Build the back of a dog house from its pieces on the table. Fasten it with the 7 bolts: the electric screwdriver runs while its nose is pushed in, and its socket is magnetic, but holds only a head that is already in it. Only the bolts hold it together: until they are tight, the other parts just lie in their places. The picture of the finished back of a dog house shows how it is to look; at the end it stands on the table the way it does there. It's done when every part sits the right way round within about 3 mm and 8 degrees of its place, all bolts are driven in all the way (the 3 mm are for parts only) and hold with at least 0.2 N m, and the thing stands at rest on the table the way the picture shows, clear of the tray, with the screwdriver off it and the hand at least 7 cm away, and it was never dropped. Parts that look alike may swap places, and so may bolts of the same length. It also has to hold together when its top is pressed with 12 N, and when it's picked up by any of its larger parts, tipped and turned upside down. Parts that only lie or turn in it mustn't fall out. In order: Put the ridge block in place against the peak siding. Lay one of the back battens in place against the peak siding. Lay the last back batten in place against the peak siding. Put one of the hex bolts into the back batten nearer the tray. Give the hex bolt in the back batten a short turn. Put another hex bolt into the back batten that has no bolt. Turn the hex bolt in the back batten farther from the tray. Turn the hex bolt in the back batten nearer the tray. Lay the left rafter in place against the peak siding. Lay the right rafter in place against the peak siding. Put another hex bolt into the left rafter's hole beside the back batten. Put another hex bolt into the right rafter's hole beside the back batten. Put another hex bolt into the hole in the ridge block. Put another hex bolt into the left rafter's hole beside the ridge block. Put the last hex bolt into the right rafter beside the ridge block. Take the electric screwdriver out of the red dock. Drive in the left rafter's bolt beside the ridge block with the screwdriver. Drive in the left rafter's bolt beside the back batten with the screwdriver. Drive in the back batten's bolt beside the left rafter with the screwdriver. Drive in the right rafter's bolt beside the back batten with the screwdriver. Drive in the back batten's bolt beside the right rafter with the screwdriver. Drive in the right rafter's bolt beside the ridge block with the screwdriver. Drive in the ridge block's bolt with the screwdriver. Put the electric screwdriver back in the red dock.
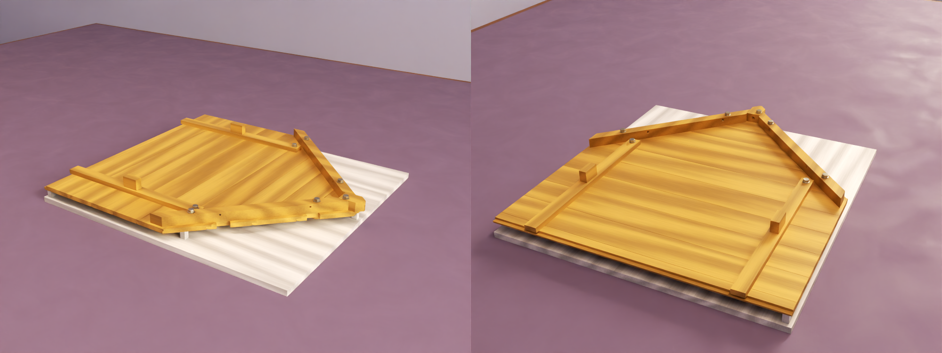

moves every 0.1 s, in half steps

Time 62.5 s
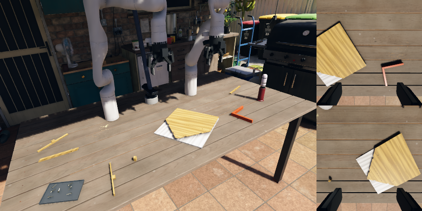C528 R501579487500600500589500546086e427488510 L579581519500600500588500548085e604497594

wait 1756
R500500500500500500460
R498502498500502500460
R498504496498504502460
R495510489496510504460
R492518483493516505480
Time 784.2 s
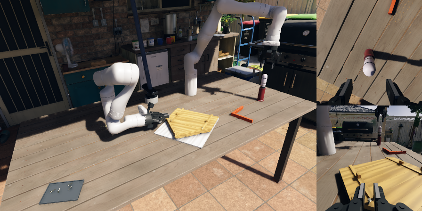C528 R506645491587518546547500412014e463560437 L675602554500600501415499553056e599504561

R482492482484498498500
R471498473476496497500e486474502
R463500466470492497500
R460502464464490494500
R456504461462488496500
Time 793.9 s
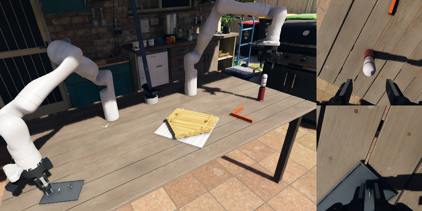C528 R378658377503600504425500566014e409537434 L675602554500600501415499553056e599504561

R500512500
R500510500
R500506500
hold
R500506500500500500492
hold
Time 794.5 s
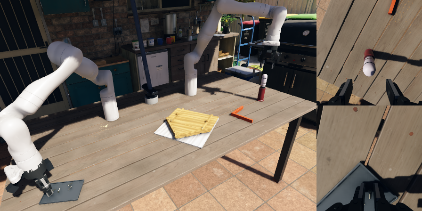C528 R377659377503600504425499566010e409538433 L675602554500600501415499553056e599504561

hold
hold
hold
hold
hold
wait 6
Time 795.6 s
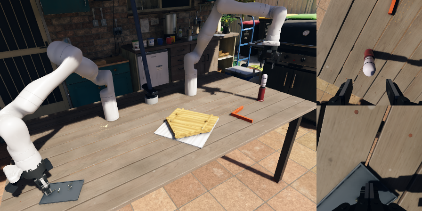C528 R378659377503600504425500566000e409537434 L675602554500600501415499553056e599504561

R502510504500500500507
hold
hold
hold
R502504500
R502500500
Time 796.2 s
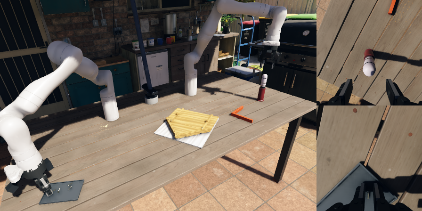C528 R378659377503600504425500566013e409537434 L675602554500600501415499553056e599504561

R502492500
R502480500
R500466498
R498460498
R500464500
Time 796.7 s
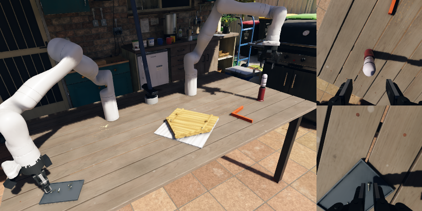C528 R378653377503600504425500566013e409534436 L675602554500600501415499553056e599504561

R500470500
R500480500
R500490500
hold
hold
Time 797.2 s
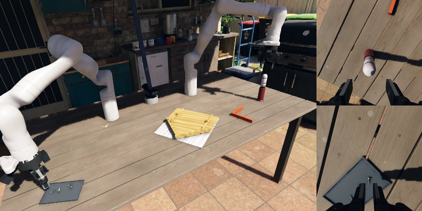C528 R378649377503600504425500566013e409532437 L675602554500600501415499553056e599504561

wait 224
R500502500
R500510498
R500520498
R500528498502502500500
R500526498e505518488
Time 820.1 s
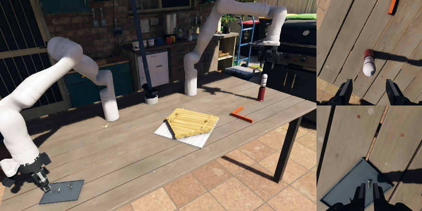C528 R378652377503600504426500567013e409535435 L675602554500600501415499553056e599504561

R502526500
R502520500
R498512500
hold
R500502500
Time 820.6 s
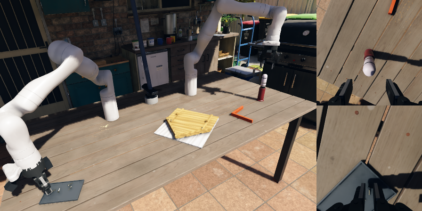C528 R378657377503600505426499567013e410537434 L675602554500600501415499553056e599504561

hold
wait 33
R500502500
R500506500
R500512500500502500500
R500514500
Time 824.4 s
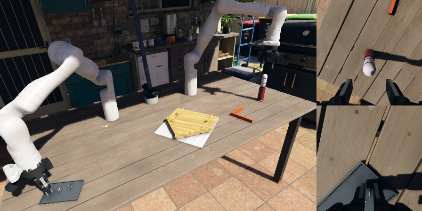C528 R378658377503600505426499567013e410538433 L675602554500600501415499553056e599504561

R500512500
R500506500
hold
R500502500500500500494
hold
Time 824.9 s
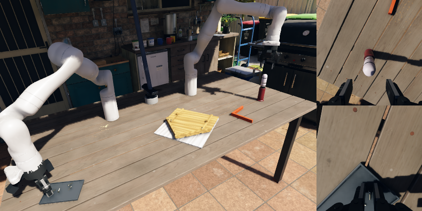C528 R378660377503600504426499568013e410539433 L675602554500600501415499553056e599504561

hold
R500502500500500498497
hold
hold
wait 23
R502496500
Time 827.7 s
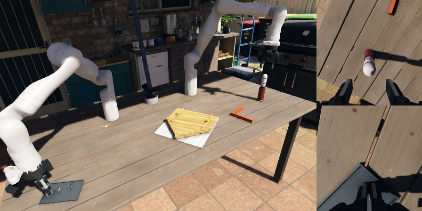C528 R378660377504600505426500568006e409539433 L675602554500600501415499553056e599504561

R502490500
R500476500
R500464500
R508466503500494500500
R519478510502488498500
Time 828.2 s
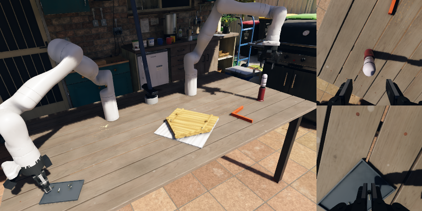C528 R379654377504600504425500566006e410535435 L675602554500600501415499553056e599504561

R534488518507482495500
R548494523509476493500
R559496528509470491500
R563496531509466489500
R565496531509464487500
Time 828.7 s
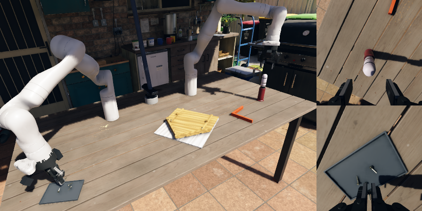C528 R392652383509599513412502547006e412532437 L675602554500600501415499553056e599504561

R569496530509464487500
R565496531509466487500
R563498531510466485500
R565498533508466485500
R567498533508466483500
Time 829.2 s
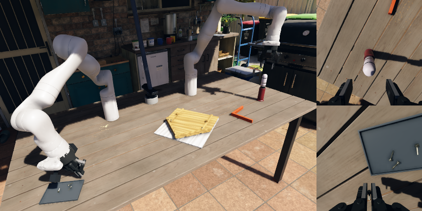C528 R408651390515596523402510519006e415531438 L675602554500600501415499553056e599504561

R567498531506468483500e514502499
R563498531506468483500
R567498533506468481500
R565498531506468481500
R565498531506468479500
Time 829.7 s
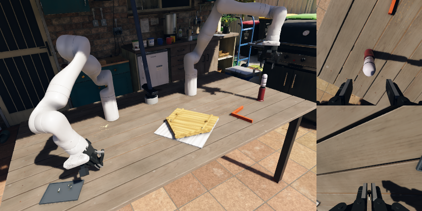C528 R428651400522591535405528487006e418532437 L675602554500600501415499553056e599504561

R565498531504468478500
R565496531504470478500
R567496531504470478500
R565496531503470476500
R565496531503470476500
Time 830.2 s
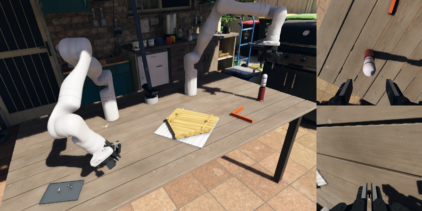C528 R447650408528585546420547462006e420534436 L675602554500600501415499553056e599504561

R565498531503472476500
R567498531503472474500
R565496531501472474500
R567496533501474472500
R565496533501474472500
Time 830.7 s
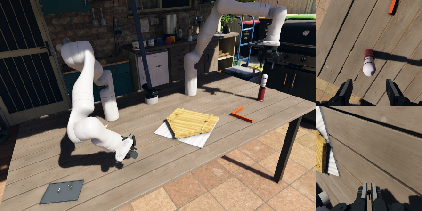C528 R466649417533577555446563444006e422538434 L675602554500600501415499553056e599504561

R563498531501474472500
R565496529501474472500
R565498531501476472500
R565496531499478470500
R567496531499478470500
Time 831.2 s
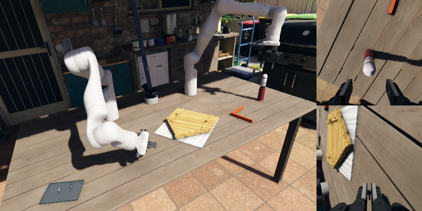C528 R484648426538567564479573435006e424544431 L675602554500600501415499553056e599504561

R565496531499478470500e519526490
R567496531497478468500
R565496529497480468500
R565496531497480468500
R565496533497480468500
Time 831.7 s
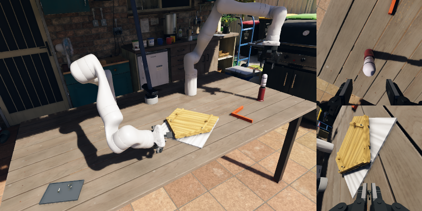C528 R502646435542556571515573433006e429552428 L675602554500600501415499553056e599504561

R565496531497482468500
R565496531498484466500
R563496531498484466500
R563496531498484466500
R565494529496486465500
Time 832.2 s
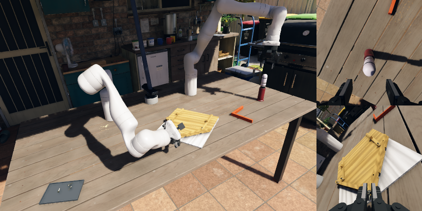C528 R520644443546544577547561437006e434563425 L675602554500600501415499553056e599504561

R565496531496486465500
R565496531496486465500
R565496531496488463500
R565494533496490463500
R565496531496490463500
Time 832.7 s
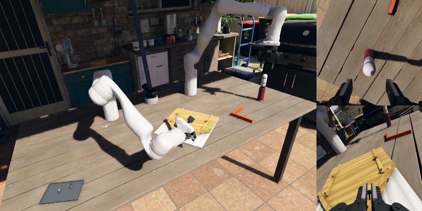C528 R538643452549532581572539442006e442575424 L675602554500600501415499553056e599504561

R567494531496490463500
R563498529496492465500
R560496526495494467500
R548502523497496472500
R537508516498498480500
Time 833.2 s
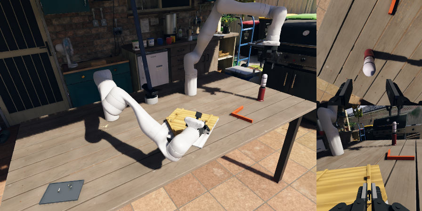C528 R554641460550520584584512447006e452588426 L675602554500600501415499553056e599504561

R521518506497500488500
R510522505499500494500
R502522502
R500518500
R500510500
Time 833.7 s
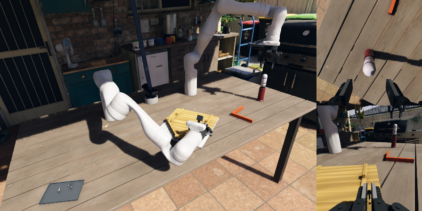C528 R557646461551517584585506448006e455594428 L675602554500600501415499553056e599504561

hold
R500502500
hold
hold
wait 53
R498502500
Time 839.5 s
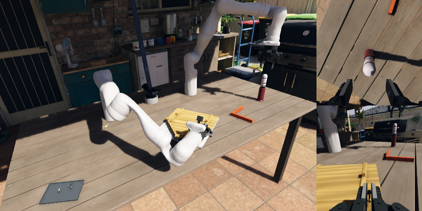C528 R556647461551518584585506448006e455595428 L675602554500600501415499553056e599504561

R498504500498500498500
R500508500
R500506500
R500506500
R500504500
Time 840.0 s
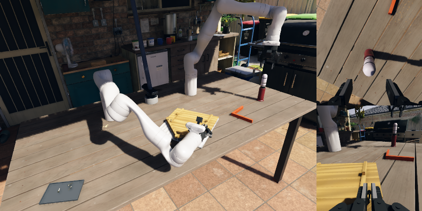C528 R556648461551518584585505448006e455596428 L675602554500600501415499553056e599504561

R500506500
R500504500
hold
R500500500
hold
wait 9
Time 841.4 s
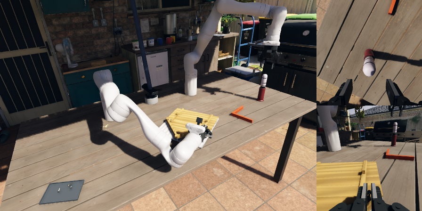C528 R556649461551518584585505447006e455596428 L675602554500600501415499553056e599504561

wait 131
R500500500500500500508
hold
hold
hold
R500498500
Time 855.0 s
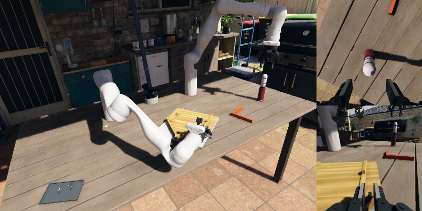C528 R556649461551518584585505447014e455596428 L675602554500600501415499553056e599504561

R500492500
R500482500
R498470498
R490472497502502504500
R481480490501506506500
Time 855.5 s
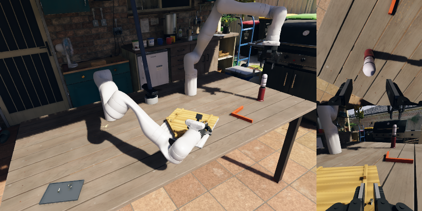C528 R555643461552518584584507447014e453592427 L675602554500600501415499553056e599504561

R464492480501512510500
R443498470502518516500
R428502462504522523500e414434481
R418506457503526525500
R416504455503528526500
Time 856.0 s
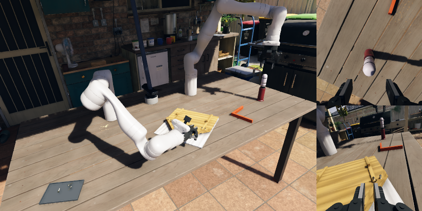C528 R538644451563527573570522432014e433577422 L675602554500600501415499553056e599504561

R414504455503528526500
R416502457503526526500
R416504455503526526500
R414504455503526526500
R414504455503526526500
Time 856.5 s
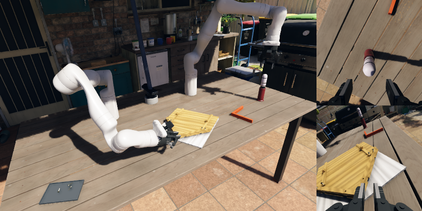C528 R518645440571540558546538419014e412559424 L675602554500600501415499553056e599504561

R414502455503528526500
R416502457503528526500e462432532
R414504457503526526500
R414504457503526526500
R412506456503526528500
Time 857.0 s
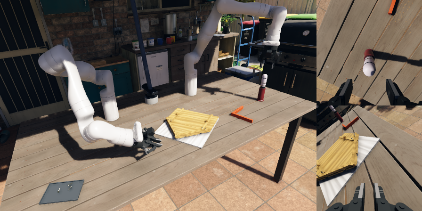C528 R492647426572557539509548413014e400542432 L675602554500600501415499553056e599504561

R414506457503526526500
R414504455503528526500
R414506455505528527500
R416504459503526526500
R412508456503526526500
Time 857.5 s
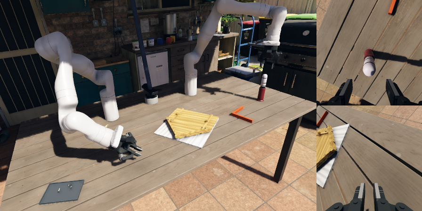C528 R470649415565571526478550416014e396529440 L675602554500600501415499553056e599504561

R412504454503526526500
R412506454503528528500
R416504457503528528500
R416506457503526526500
R414504455503526526500
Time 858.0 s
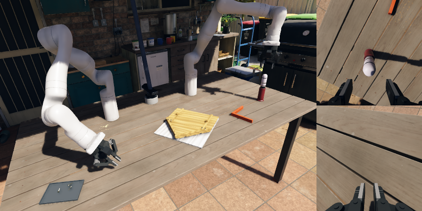C528 R444651402549586512444542429014e399522446 L675602554500600501415499553056e599504561

R412504456503528526500
R414502459503526528500
R414504457503526528500
R414504457503526526500e533506491
R412506458505528527500
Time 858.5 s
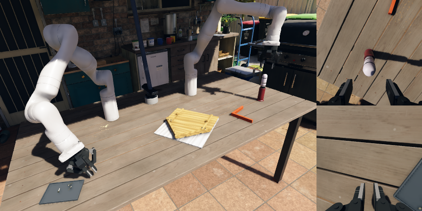C528 R419652390529596506419527448014e405521446 L675602554500600501415499553056e598504561

R412504458505528529500
R414504457503526528500
R416504457503526526500
R418506459503526526500
R427504464504522523500
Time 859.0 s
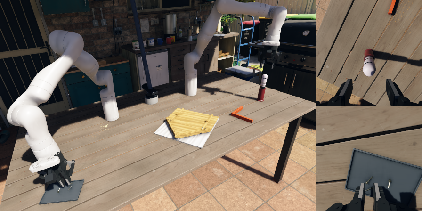C528 R395652379506600504404507471014e410528440 L675602554500600501415499553056e598504561

R445508472502516518500
R461512484501512512500
R483516490499506508500
R492518497
R500516498
